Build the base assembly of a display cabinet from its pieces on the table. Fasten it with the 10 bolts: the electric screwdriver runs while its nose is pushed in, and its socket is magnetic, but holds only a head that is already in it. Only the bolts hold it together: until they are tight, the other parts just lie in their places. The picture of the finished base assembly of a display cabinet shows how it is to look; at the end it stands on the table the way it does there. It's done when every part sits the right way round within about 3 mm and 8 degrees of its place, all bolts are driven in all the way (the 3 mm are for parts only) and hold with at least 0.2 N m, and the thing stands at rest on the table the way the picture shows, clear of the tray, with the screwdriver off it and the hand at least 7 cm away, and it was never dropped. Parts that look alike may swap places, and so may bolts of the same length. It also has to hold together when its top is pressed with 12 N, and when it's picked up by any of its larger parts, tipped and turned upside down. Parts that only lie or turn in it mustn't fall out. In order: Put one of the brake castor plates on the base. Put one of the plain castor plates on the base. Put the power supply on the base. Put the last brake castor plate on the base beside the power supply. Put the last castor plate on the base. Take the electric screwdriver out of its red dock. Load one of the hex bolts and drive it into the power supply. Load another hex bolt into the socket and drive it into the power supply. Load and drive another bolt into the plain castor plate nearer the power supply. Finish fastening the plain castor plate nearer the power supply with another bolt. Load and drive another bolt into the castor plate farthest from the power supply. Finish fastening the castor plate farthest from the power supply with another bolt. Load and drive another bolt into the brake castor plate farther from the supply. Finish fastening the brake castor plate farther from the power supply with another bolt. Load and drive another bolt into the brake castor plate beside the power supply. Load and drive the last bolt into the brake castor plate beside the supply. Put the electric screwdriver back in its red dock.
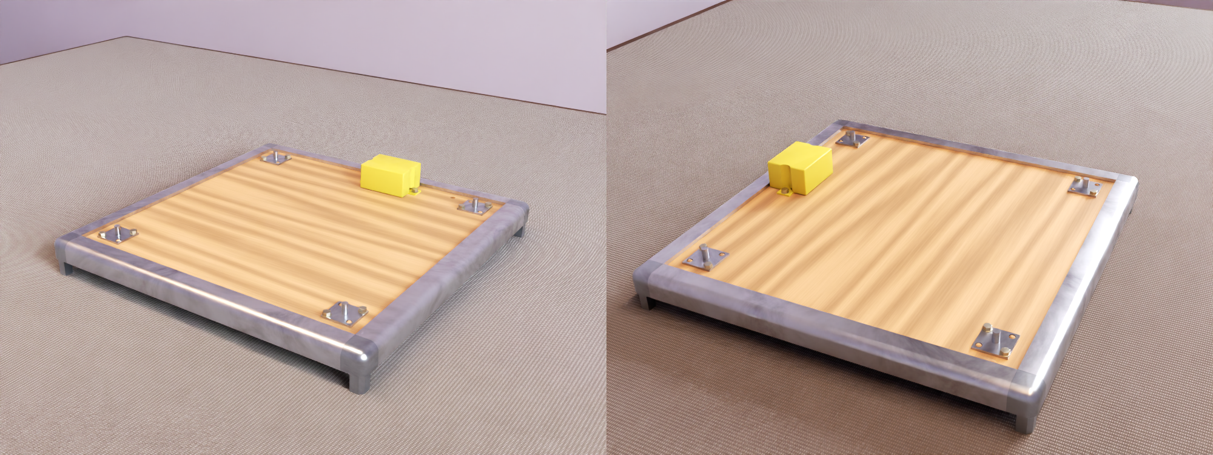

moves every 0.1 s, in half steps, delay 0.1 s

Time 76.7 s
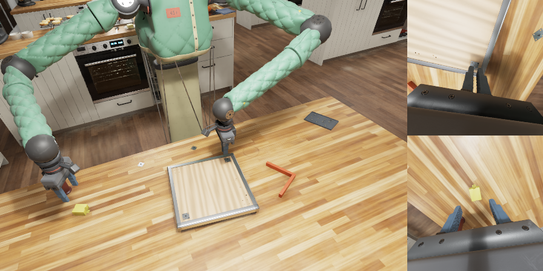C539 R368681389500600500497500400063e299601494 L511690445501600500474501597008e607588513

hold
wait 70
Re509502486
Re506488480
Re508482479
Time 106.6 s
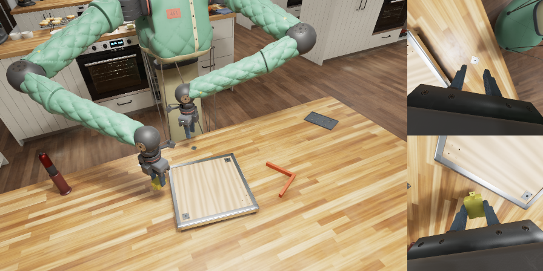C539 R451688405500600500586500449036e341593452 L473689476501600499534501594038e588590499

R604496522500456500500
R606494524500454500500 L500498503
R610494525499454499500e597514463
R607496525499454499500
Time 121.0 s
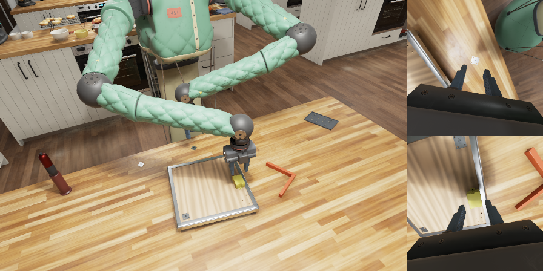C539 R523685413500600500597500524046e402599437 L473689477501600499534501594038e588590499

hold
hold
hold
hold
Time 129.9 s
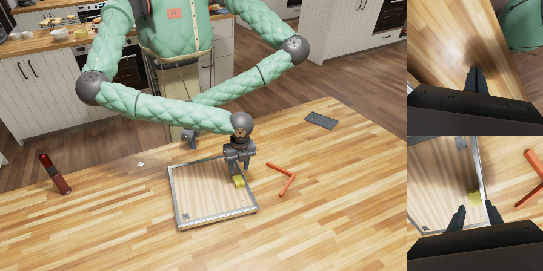C539 R523685413500600500597500524046e402598436 L473710477501600499539501592003e584602501

hold
hold
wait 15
R500496503500500500492
R500486503
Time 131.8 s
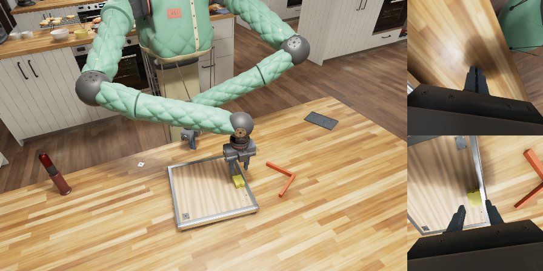C539 R523685413500600500597500524046e402598436 L473710477501600499539501592003e584602501

R496474504
R470472515
R436478525500502500500
R410486533500506500500
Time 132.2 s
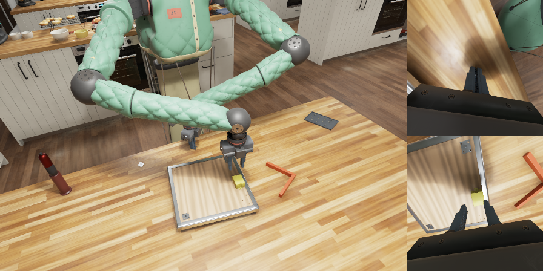C539 R516680416500600500597500524038e394596436 L473710477500600499539501592003e584602501

R402494539500510500500
R401502542500514500500
R401508542500516500500
R407508539501516501500
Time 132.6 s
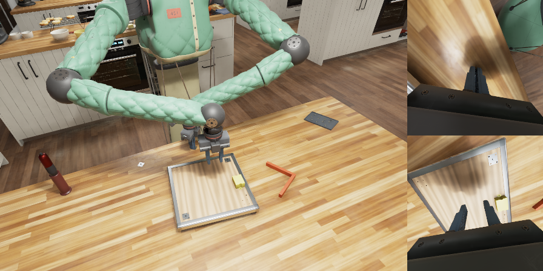C539 R495681424501600500599499515038e373596440 L473710477501600499539501592003e585602501

R406506535501516501500e420496524
R403506537500516500500
R402508539500516500500
R402510539501516501500
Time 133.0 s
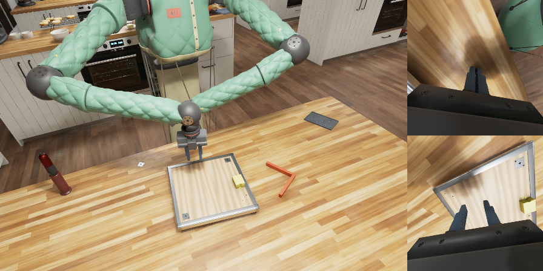C539 R475683431501600500600499503038e354594446 L473710477501600499539501592003e585601501

R400506537501516501500
R404506539500516500500e420490541
R403508540499516501500
R401510542500516500500
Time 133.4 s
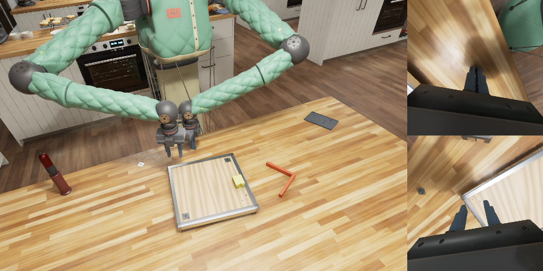C539 R454685439501600499600499491038e334592456 L473710477501600499539501592003e585602501

R401510542500516500500 L500496503
R399510542501518501500 L500476503
R402508539501516501500e428476555 L501450501
R400506537500514500500 L510428487
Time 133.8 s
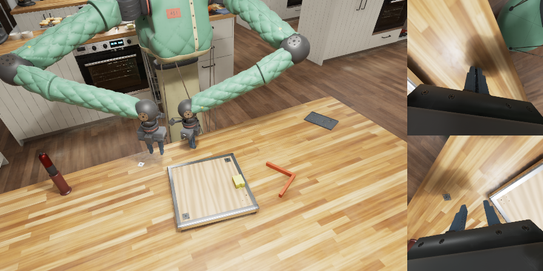C539 R433688446501600500598499479038e316588468 L473706477501600499539501592003e586599501

R402504536500512500500 L519420471500498500500
R422502531500508500500 L532436444500494500500
R439502523501506501500 L547458422500490500500e518466502
R467500515 L556480411501484501500
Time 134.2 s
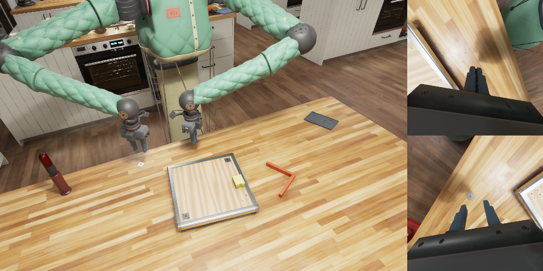C539 R415689453501600499596499472038e303582481 L479693466501600499535501594003e591589501

R489500505 L556490408500480500500
R499498501499500501500 L554494406500478500500e501496499
L553496405499478499500
L552498406497478500500
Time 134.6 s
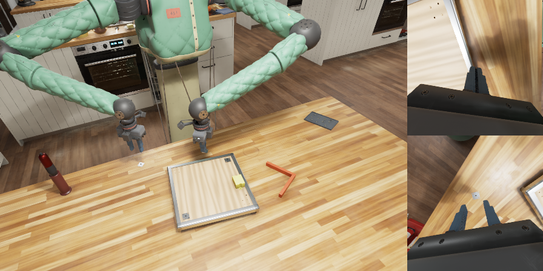C539 R413689453500600499596500472038e302582482 L491692446501600500521500598003e593588502

L550500411497478500500e486508494
L553502411500476500500
L553502408500476500500
L553502411497478500500e473514487
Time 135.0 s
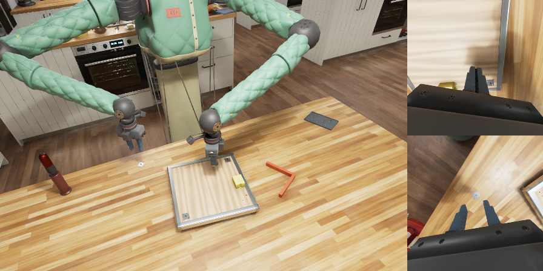C539 R413689453500600499596500472038e302581482 L502693426501600501504499600003e592589501

L553500411497478500500
L554498409499478499500
L556498411499478499500e458516476
L553496413499480499500
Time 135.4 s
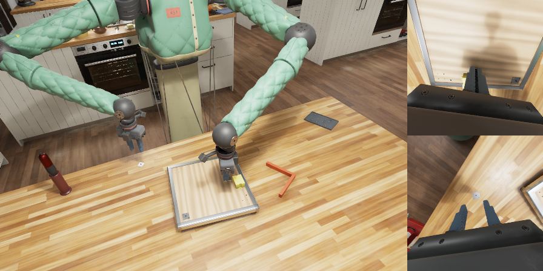C539 R413689453500600499596500472038e302581482 L513693406501600500488500599003e587590499

L550498413497482500500
L541498430497486500500e444518476
L534498446499490499500
L519494471
